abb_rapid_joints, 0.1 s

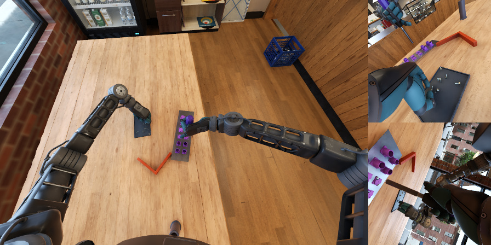R joints 78 44 -103 109 -9 21 -3, 466 53 192, 59 75 -29, -79 62 0, 0, tips 66 95 79, 21 30 72, 5 27 64, -12 29 63. L joints 36 38 -35 71 85 -94 -89, 507 282 16, -9 2 -100, 26 97 0, 3, tips 17 -34 107, 18 -60 108, 6 -43 74, -10 -40 66. Torso joints 325. Base. Head 7 66. Camera 220 7 706, 41 5 -91, 12 -99 0
T_ROB_R: MoveAbsJ [77.6,44.1,-103.2,109.1,-8.8,21.2,-2.8], vmax, fine, tool0;
T_ROB_R: g_MoveTo 0.0;
T_ROB_R: Set_thumb [65.9,95.2,78.9];
T_ROB_R: Set_index [21.0,29.7,71.8];
T_ROB_R: Set_middle [4.8,27.0,64.0];
T_ROB_R: Set_ring [-11.6,29.5,63.3];
T_ROB_L: MoveAbsJ [36.2,37.8,-35.2,70.7,85.2,-94.0,-89.0], vmax, fine, tool0;
T_ROB_L: g_MoveTo 3.1;
T_ROB_L: Set_thumb [17.4,-33.7,106.7];
T_ROB_L: Set_index [18.2,-60.1,108.0];
T_ROB_L: Set_middle [6.1,-43.5,73.9];
T_ROB_L: Set_ring [-10.1,-40.1,66.1];
Set_torso [324.9];
Set_base [0.0,0.0,0.0];
Set_head [7.0,65.6];

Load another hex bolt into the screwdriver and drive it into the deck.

T_ROB_R: MoveAbsJ [78.1,44.1,-103.5,109.1,-8.8,21.2,-2.4], vmax, fine, tool0;
T_ROB_R: Set_thumb [64.4,95.7,79.4];
T_ROB_R: Set_index [21.2,30.0,67.2];
T_ROB_R: Set_middle [4.9,30.1,60.4];
T_ROB_R: Set_ring [-11.6,32.1,58.9];
T_ROB_L: MoveAbsJ [35.4,38.3,-35.0,71.6,85.4,-93.7,-89.0], vmax, fine, tool0;
T_ROB_L: g_MoveTo 2.6;
T_ROB_L: Set_thumb [17.7,-34.5,106.4];
T_ROB_L: Set_index [17.7,-59.9,108.0];
T_ROB_L: Set_middle [5.8,-43.4,73.3];
T_ROB_L: Set_ring [-10.0,-40.1,65.9];
Set_base [0.0,-0.1,0.0];
